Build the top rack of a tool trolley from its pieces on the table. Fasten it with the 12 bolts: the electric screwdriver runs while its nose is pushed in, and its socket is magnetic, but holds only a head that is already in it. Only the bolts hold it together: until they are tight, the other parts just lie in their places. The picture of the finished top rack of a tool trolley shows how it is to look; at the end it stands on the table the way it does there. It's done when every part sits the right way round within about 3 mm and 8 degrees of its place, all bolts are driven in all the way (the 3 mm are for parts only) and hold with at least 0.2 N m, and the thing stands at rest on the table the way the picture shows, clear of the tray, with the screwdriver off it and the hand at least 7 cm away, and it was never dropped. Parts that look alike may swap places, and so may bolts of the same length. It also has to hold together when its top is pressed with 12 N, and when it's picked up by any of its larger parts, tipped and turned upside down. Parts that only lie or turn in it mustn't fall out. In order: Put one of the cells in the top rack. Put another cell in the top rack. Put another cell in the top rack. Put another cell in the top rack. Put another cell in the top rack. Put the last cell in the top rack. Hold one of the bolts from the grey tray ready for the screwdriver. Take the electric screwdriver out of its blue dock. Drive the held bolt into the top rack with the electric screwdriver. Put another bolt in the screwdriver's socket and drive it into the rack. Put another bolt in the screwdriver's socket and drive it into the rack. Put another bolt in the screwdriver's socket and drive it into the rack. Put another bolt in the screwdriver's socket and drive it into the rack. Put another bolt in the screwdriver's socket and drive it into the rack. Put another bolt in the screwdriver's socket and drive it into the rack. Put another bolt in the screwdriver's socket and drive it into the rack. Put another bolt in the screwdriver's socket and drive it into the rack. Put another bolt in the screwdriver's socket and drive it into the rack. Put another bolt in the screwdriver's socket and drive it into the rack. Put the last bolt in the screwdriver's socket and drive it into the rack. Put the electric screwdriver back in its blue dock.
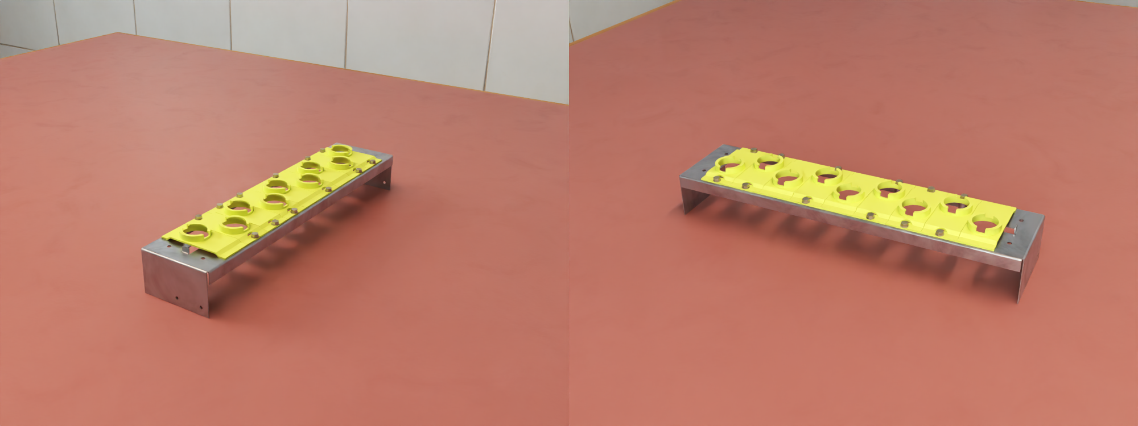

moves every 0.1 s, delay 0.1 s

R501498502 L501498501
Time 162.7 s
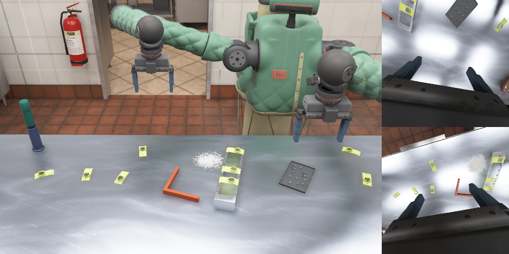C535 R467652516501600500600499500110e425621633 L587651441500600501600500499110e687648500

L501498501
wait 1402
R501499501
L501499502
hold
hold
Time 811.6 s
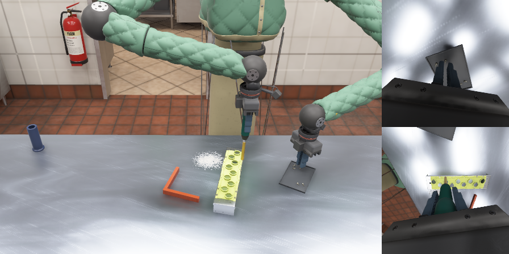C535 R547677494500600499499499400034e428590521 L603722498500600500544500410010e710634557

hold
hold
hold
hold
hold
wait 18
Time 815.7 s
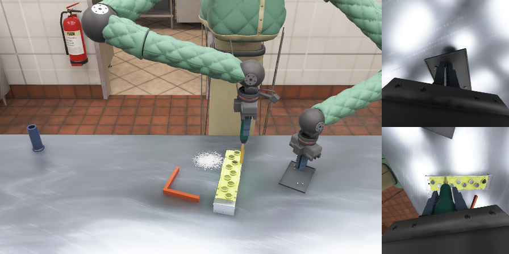C535 R546681494500600498499498400034e427592522 L603726499500600500551500414007e709637559

R498498500
R500497500
hold
R501498501
hold
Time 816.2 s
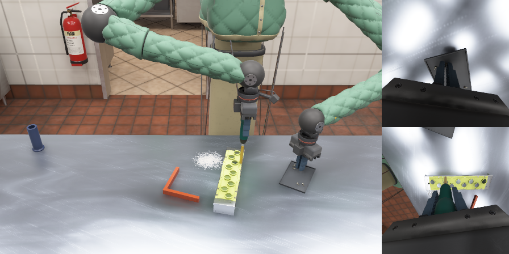C535 R546681493500600498499498400034e427592522 L603726499500600500551500414007e709637559

hold
R499499501
hold
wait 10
R500499502 L500499501
R500500503 L502498500
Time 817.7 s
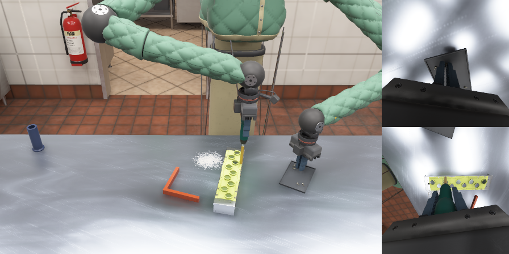C535 R546681493500600498499498400034e427592522 L603726499500600500551500414007e709637559

L504498500
R499498501 L505498501
L504499502
R499498500 L502499501499500500504
R500498500
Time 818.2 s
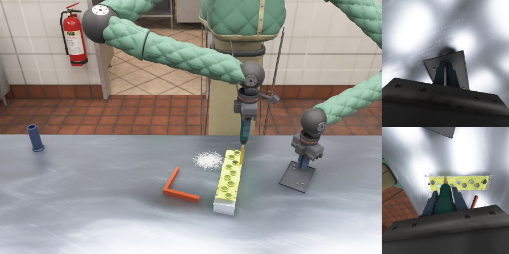C535 R546682494500600498499498400034e427593522 L605726499500600500551500414007e710636559

hold
hold
R500498501
R500498502
L500499501
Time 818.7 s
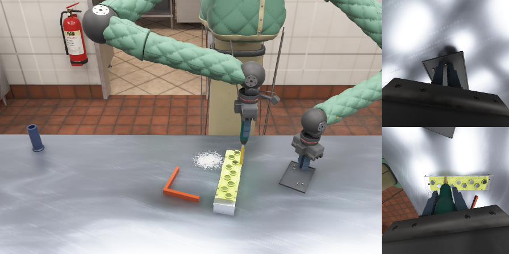C535 R546682494500600498499498400034e428593522 L605726499500600499551500414011e711636560

hold
R499499501
hold
hold
hold
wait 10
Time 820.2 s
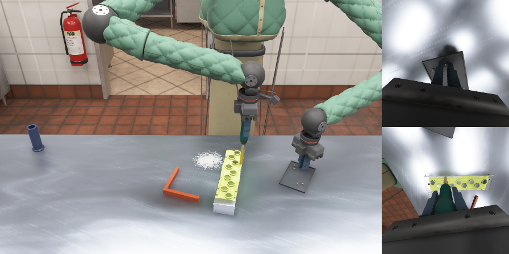C535 R546682494500600498499498400034e428593522 L605726499500600499551500414011e711636560

hold
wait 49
R499500501
R499501501 L498499500
R499503501 L497499500
R499503501 L495499499
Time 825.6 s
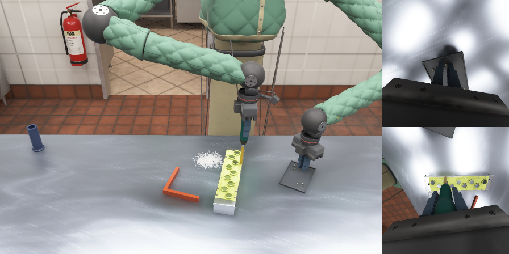C535 R546682494500600498499498400034e428593522 L605726499500600499551500414011e711636560

R499503501 L495499498
L495499498
hold
hold
hold
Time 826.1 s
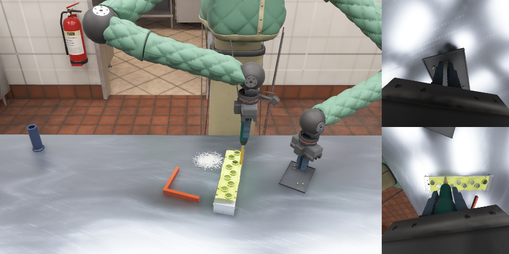C535 R546682494500600498499498400034e428593522 L604726498500600499551500414011e709637559

L499499501500500500489
hold
hold
hold
hold
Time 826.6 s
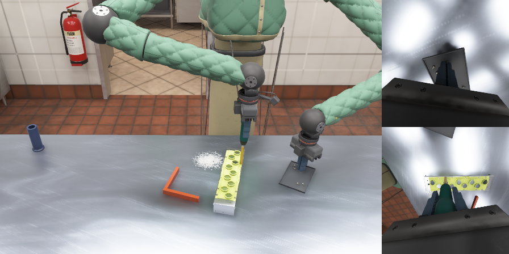C535 R546683494500600498499498400034e428593522 L603726498500600500551500414002e709637558

R499502501
hold
hold
hold
hold
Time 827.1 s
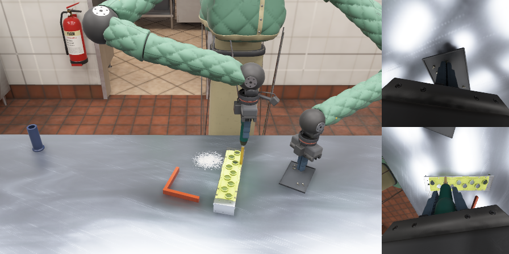C535 R546683494500600499499499400034e428593522 L603726498500600500551500414002e709637559

hold
R499502501
hold
R499502502
hold
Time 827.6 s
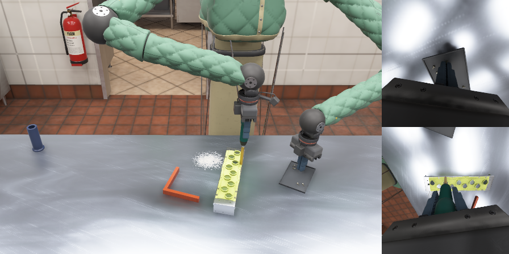C535 R546683493500600499499499400034e428593522 L603726498500600500551500414002e709637559

hold
R499502501
hold
hold
hold
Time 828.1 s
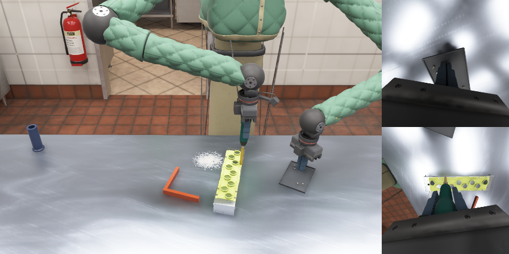C535 R546683494500600498499498400034e428593522 L603726498500600500551500414002e709637559

hold
R499502501
hold
hold
hold
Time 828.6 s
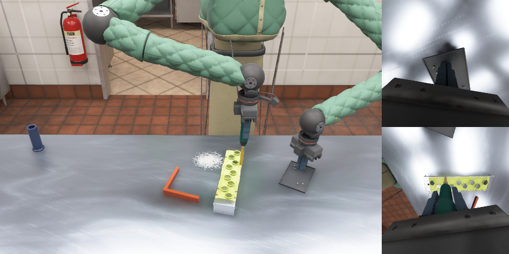C535 R546683494500600499500499400034e428594522 L603726498500600500551500414002e709637559

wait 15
R500501501 L499498501
R500500502 L499496501
R500499504497500500500 L498491500500497501500
R500499507495501500500 L497486499500493502500
R501500510492501501500 L493483498500486504500
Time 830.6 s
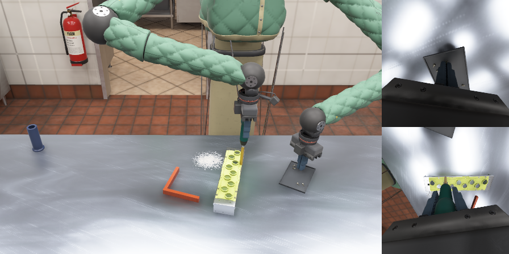C535 R546683495499600495499495400034e428593522 L603724497498600500555500416002e710637559

R502501512490500502500 L490482497501479505500e498502500
R503501515488500503500 L487482495502471507500
R503502516488500503500 L486484494504466509500
R503504517487500503500 L485488494505465509500
R504504518487500503500 L484488493505464509500
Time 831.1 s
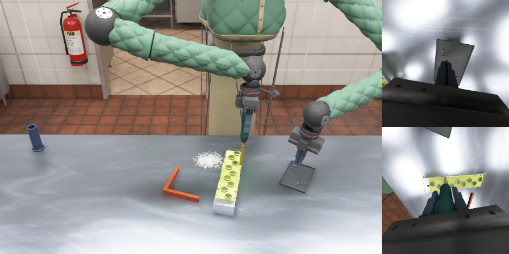C535 R548684501494596474500473404034e430595521 L597716494486599501588513453002e710640562

R503504517488500502500 L482488494507464509500e492514504
R503503516491500501500 L482488494508464509500
R502500513494500501500 L481488493509464509500
R502497511496500501500e508501496 L481489493510464509500
R500492505498500499500 L482490493511465509500
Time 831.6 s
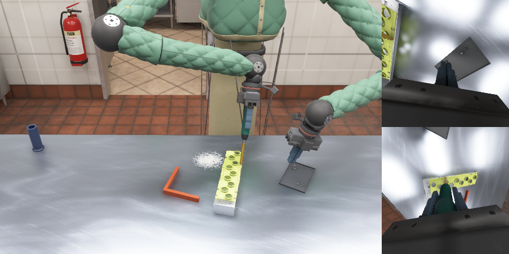C535 R549685508491590458501458409034e435599519 L588710490469595501594530518002e706647565

R499487500500501497500 L482490493512466509500
R495482496503502493500 L482490493514466509500e486516502
R493479493505503489500 L481490493515466510500
R491478489507504485500 L481490492516467509500
R490480486508504482500 L482490493517468509500
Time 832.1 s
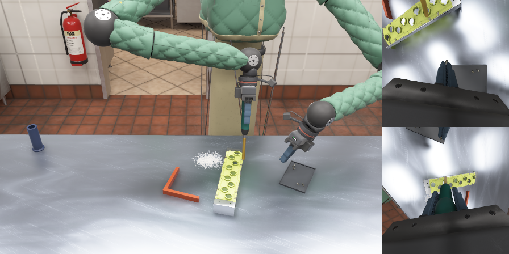C535 R547677505502593464491464407034e424595525 L579706486453588501560531574002e700656568

R490481483509505481500 L483488492518468509500
R492484483509505481500e466496526 L483488493519469509500
R494486482510506481500 L485489494518472508500
R494488480511506481500 L487490495516476507500
R495491480511505481500 L492492497512483505500
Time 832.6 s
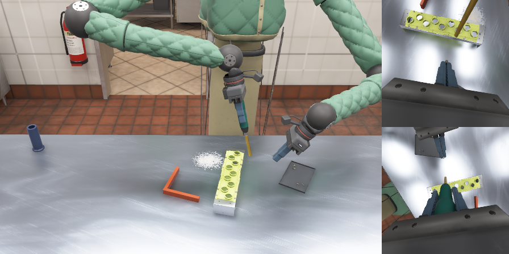C535 R544670496531593479474487404034e407593538 L571701482440580501510507599002e693663571

R496492480511505481500 L494494498507490503500
R497495481512505482500 L497497500503495502500
R497496480512505483500
R498497482511504484500e497510506 L501499501500500500500
R499497485509504487500 Le498498493
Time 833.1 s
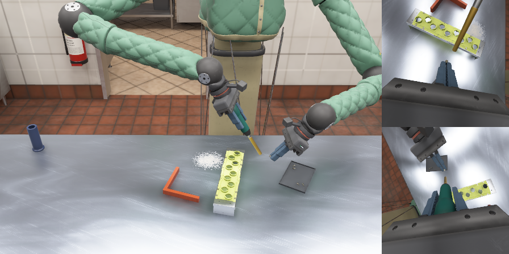C535 R542668486555583493467514407034e401596545 L570700481437578500500500600002e692665572

R499498489507503491500
R500498494505502494500
R500498498
R500498500500500499500
R501498501
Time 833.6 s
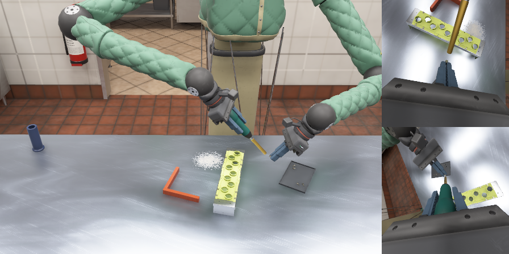C535 R541668482565576498466527410034e400599547 L570700481438578500501500600002e692664571

hold
hold
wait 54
R503499501
R506501501
R509502501
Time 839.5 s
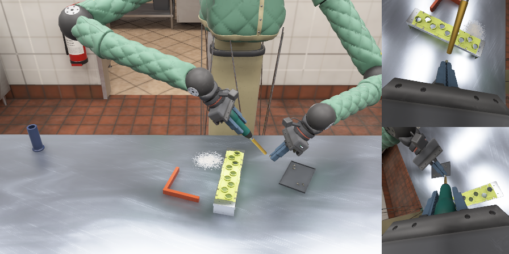C535 R542668482565576498466527410034e401600546 L570700481438578500501500600002e692664571

R509503501
R508503501 L501498501
R505503502
R504502502
R504502502
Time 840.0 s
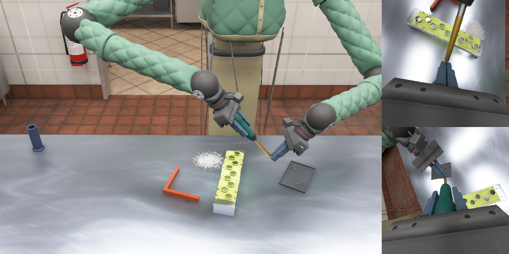C535 R546671481565576498466527410034e403602545 L570700481438578500501500600002e692664571

R504502502
R504502501
R504501501
hold
R501499502499500500500
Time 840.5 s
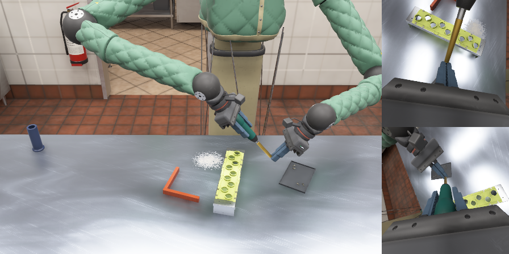C535 R547672481565576498466527410034e404602544 L570700481439579500501500600002e692664571

R500498502497497500500
R500498502489488500500
R500498502481478500500
R501499503474470500500e503505499
R501499503471467500500
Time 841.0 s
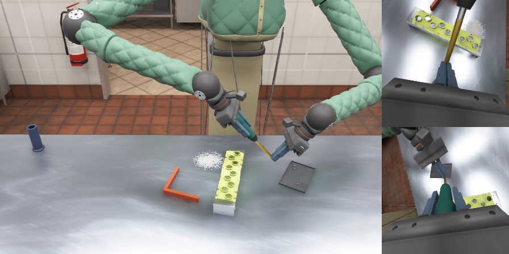C535 R546671482565576498486509401034e403603545 L570700481438579500501500600001e692664571

R501498503472468500500
R500498502476473500500
R499496502486484500500
R499496502494493500500
hold
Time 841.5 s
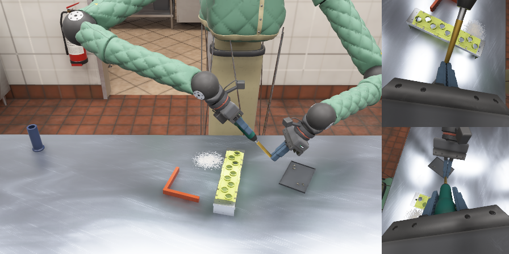C535 R546671482566575498528473408034e403604546 L570700481438578500501500600002e692664571

hold
R500497501
hold
L501499501
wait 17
L501500501500500500515
L501500501500500500508
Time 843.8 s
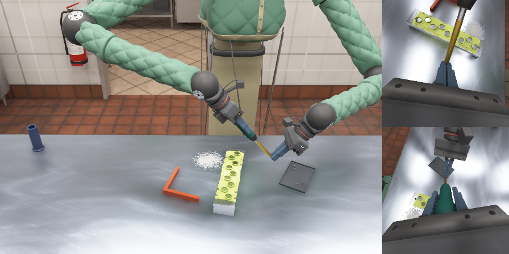C535 R546671482566575498530471409034e403604546 L570699481437578500501500600002e692664572

hold
hold
hold
R499497501 L501497501
R498496501 L503496501
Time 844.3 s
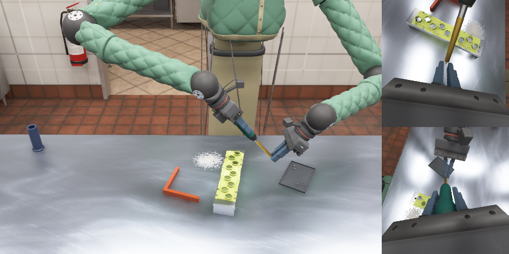C535 R545671482566575498530471409034e402603546 L570700481438578500501500600010e692664572

R496494502500501501500 L507496503
R494493504501502503500 L511498505499501499500
R491493506503503507500 L514502509496505498500
R489493508504505511500e503483491 L516506511492511497500
R489494510505507514500 L516509512487518495500
